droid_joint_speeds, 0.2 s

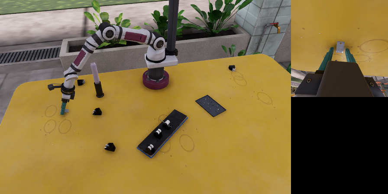R joints 71 60 76 -27 26 -152, 161 -569 18, 1 -42 -91, 100 2 0, 40. Camera 1053 -237 860, -73 11 -68, 18 98 -2

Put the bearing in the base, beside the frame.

[0.00, 0.00, 0.00, -0.01, 0.00, 0.01, 1.00]
